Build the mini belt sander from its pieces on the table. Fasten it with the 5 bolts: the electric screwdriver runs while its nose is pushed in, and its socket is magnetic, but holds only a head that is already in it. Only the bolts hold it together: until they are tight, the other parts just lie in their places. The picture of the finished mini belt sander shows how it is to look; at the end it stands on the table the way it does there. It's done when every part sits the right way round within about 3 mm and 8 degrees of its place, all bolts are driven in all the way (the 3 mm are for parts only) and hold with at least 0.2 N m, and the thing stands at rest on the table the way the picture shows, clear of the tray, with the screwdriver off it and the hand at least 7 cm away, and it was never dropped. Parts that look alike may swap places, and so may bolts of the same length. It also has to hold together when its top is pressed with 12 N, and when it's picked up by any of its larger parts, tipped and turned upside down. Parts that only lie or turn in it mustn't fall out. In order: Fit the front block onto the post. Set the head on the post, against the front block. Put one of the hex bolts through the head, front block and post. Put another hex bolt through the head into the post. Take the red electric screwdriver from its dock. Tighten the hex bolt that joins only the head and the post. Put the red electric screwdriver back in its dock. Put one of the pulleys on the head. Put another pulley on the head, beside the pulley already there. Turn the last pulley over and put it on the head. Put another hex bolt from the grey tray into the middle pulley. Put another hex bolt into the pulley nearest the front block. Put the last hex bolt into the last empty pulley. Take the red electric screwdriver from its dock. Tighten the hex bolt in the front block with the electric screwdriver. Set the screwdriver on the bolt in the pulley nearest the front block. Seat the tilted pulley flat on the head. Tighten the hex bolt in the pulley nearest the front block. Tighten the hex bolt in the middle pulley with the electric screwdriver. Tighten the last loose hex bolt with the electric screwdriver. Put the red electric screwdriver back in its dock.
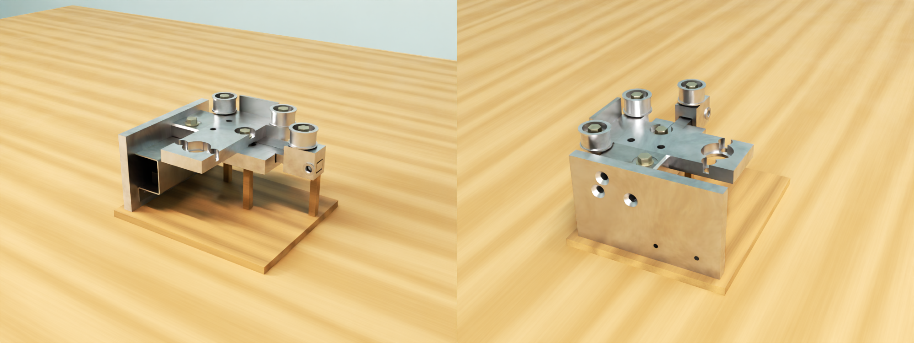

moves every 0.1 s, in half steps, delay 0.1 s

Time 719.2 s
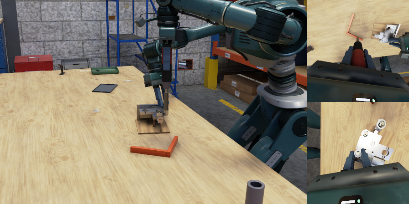C518 R515606572523594475423502436024e531552656 L512557518499600498505502600031e574519479

hold
hold
R500496500 L501498504500502500500
R497486502 L501500514500504500500
R495474506499502498500 L501500532500510500500
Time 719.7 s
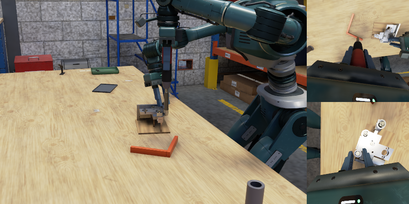C518 R515605572523594475423502436029e530552656 L512557519499600498506502600031e573519480

R488462511495504496500 L500502557500518500500
R483458515485508493471 L498504578502526499500
R471468514472518489500 L498506588502528499500
R463480514461526481500 L499508590500528500500
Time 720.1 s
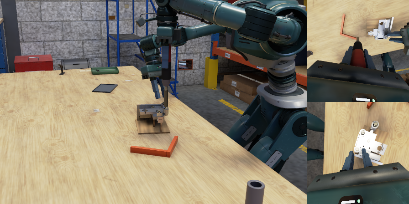C518 R511597574525590464419499441015e530552663 L512559534500600499522501597031e566519485

R459486512455530479500 L499508593500530500500
R459486512455530479500 L497506591500530500500
R458486514456532480500 L500504592500530500500e452488550
R457484512456532480500 L502502590500528500500
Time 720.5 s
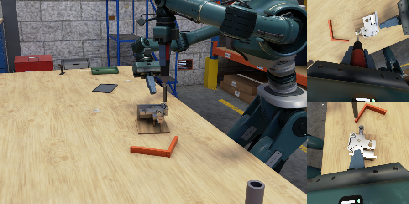C518 R502593577526569432408496461000e535561673 L512560553499600499543502590031e556518494

R456484515453530480500 L500500592500528500500
R458490514457528482500 L500504587502528499500
R462508513465524486500 L499516570502522499500
R474522509476516491500e520532503 L500526547500514500500
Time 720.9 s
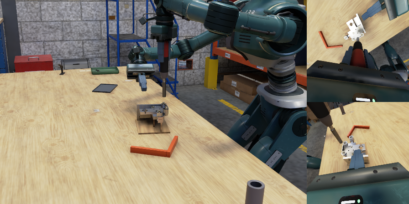C518 R494591580518545413402499479000e540569677 L512561569500600499558501581031e549517503

R488526504488508494500 L500526520500508500500
R496518501 L499520506
R502510499
hold
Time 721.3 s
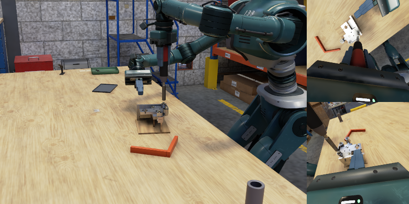C518 R491595581515537408401501485000e543574677 L512567573500600499562501578031e546520507

hold
hold
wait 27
R502500499
R501506492
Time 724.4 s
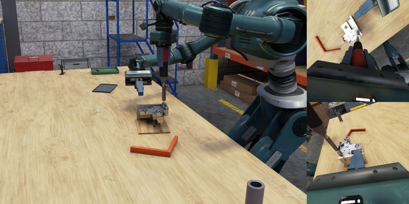C518 R491596581515537408401501485000e543574677 L512567573500600499562501579031e546520507

R503512480
R505520469500502500500
R507524465
R505524474
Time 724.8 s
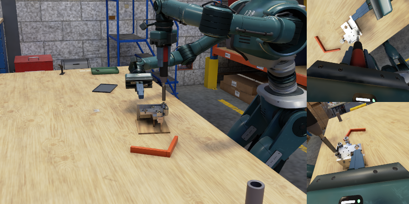C518 R492599576514537408401501485000e543575673 L512567573500600499562501579031e546520507

R502520486
R500516497
R500514500
R501512502
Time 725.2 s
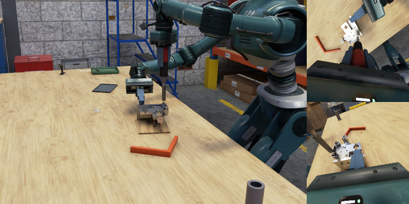C518 R492603574514537408401501486000e544577671 L512567573500600499562501579031e546520507

R503510500
hold
hold
hold
hold
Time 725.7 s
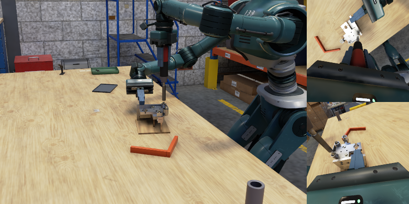C518 R492603574514536408401501485000e544577671 L512566573500600499562501579031e546520507

hold
hold
hold
hold
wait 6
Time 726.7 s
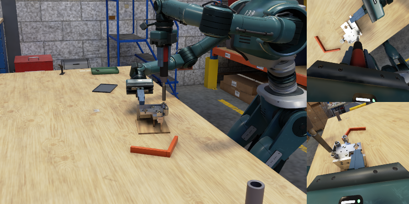C518 R492603574514536408401501486000e544577671 L512566573500600499562501579031e546520507

hold
hold
hold
hold
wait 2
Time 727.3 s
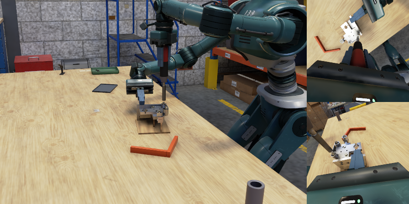C518 R492603574514536408401501486000e544577671 L512566573500600499562501579031e546520507

hold
hold
hold
hold
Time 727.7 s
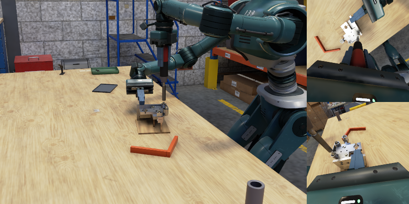C518 R492603574514536408401501486000e544577671 L512566573500600499562501579031e546520507

hold
hold
hold
hold
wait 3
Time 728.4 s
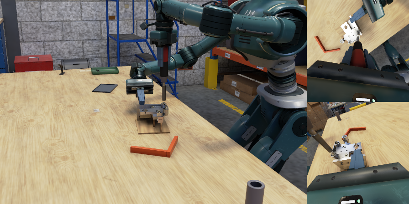C518 R492603574514536408401501486000e544577671 L512566573500600499562501579031e546520507

hold
hold
hold
hold
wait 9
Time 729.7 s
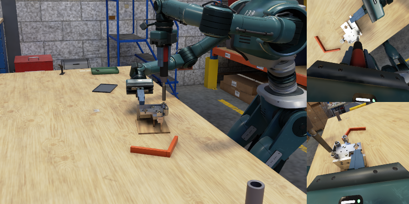C518 R492603574514536408401501486000e544577671 L512566573500600499562501579031e546520507

hold
hold
hold
hold
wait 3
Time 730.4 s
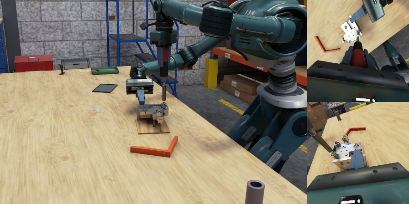C518 R492603574514536408401501486000e544577671 L512566573500600499562501579031e546520507

hold
hold
hold
hold
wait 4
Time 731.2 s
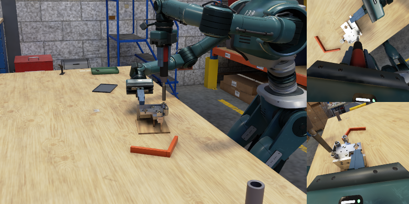C518 R492603574514536408401501486000e544577671 L512566573500600499562501579031e546520507

hold
hold
hold
hold
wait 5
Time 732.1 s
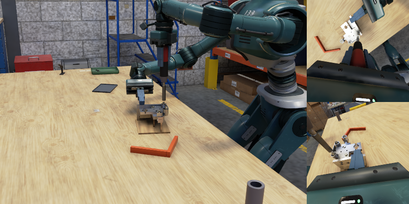C518 R492603574514536408401501486000e544577671 L512566573500600499562501579031e546520507

hold
hold
hold
hold
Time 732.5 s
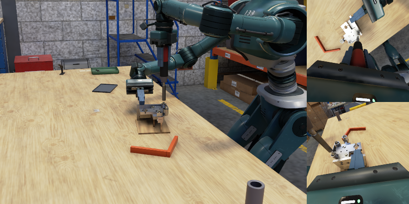C518 R492603574514536408401501486000e544577671 L512566573500600499562501579031e546520507

hold
hold
hold
hold
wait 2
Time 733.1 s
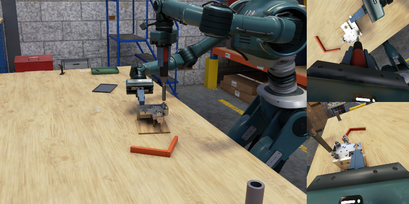C518 R492603574514536408401501486000e544577671 L512566573500600499562501579031e546520507

hold
hold
hold
hold
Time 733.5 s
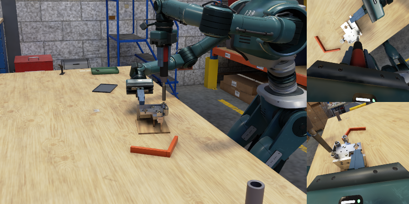C518 R492603574514536408401501486000e544577671 L512566573500600499562501579031e546520507

hold
hold
hold
hold
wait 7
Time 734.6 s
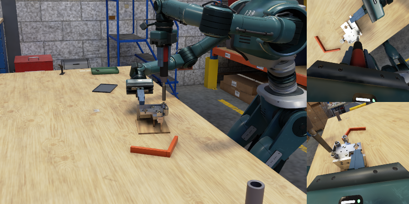C518 R492603574514536408401501486000e544577671 L512566573500600499562501579031e546520507

hold
hold
hold
hold
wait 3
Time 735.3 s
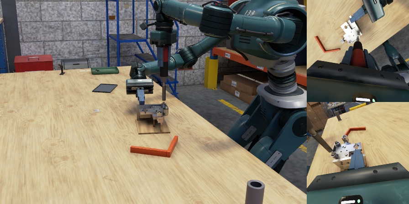C518 R492603574514536408401501486000e544577671 L512566573500600499562501579031e546520507

hold
hold
hold
hold
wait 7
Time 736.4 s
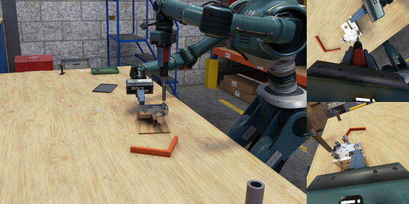C518 R492603574514536408401501486000e544577671 L512566573500600499562501579031e546520507

hold
hold
hold
hold
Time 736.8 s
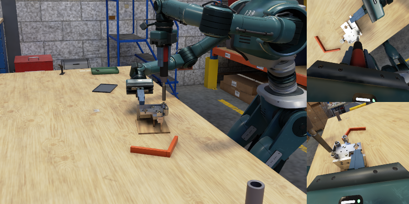C518 R492603574514536408401501486000e544577671 L512566573500600499562501579031e546520507

hold
hold
hold
hold
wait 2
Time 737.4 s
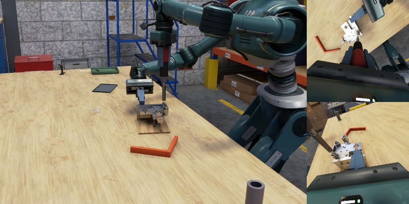C518 R492603574514536408401501486000e544577671 L512566573500600499562501579031e546520507

hold
hold
hold
hold
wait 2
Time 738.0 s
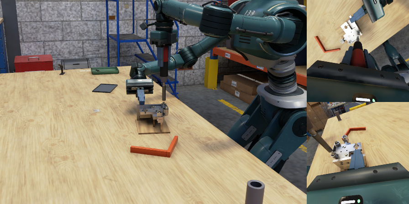C518 R492603574514536408401501486000e544577671 L512566573500600499562501579031e546520507

hold
hold
hold
hold
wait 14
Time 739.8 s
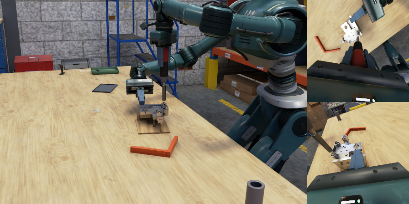C518 R492603574514536408401501486000e544577671 L512566573500600499562501579031e546520507

hold
hold
hold
hold
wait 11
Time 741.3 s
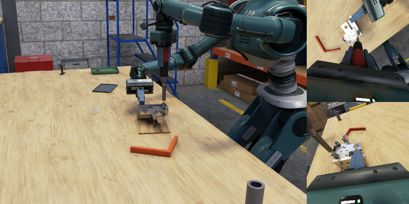C518 R492603574514536408401501486000e544577671 L512566573500600499562501579031e546520507

hold
hold
hold
hold
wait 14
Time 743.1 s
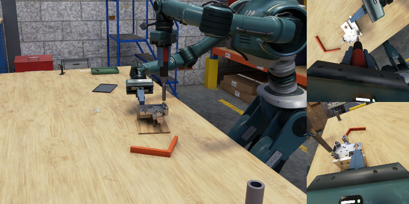C518 R492603574514536408401501486000e544577671 L512566573500600499562501579031e546520507

hold
hold
hold
hold
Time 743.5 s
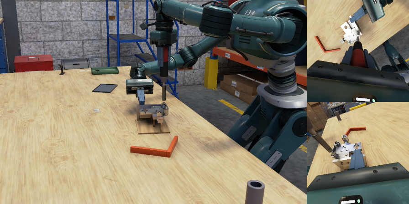C518 R492603574514536408401501486000e544577671 L512566573500600499562501579031e546520507

hold
hold
hold
hold
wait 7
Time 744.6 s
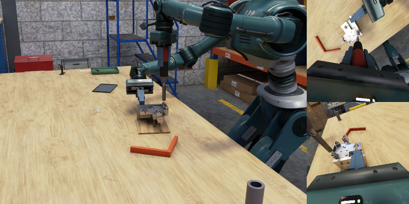C518 R492603574514536408401501486000e544577671 L512566573500600499562501579031e546520507

hold
hold
hold
hold
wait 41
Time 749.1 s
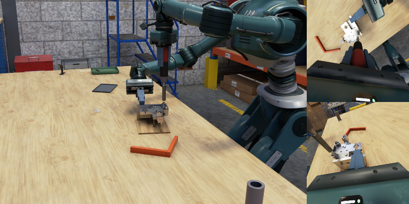C518 R492603574514536408401501486000e544577671 L512566573500600499562501579031e546520507

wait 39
L499506498
L500514497501500502500
L500518497
L500516497
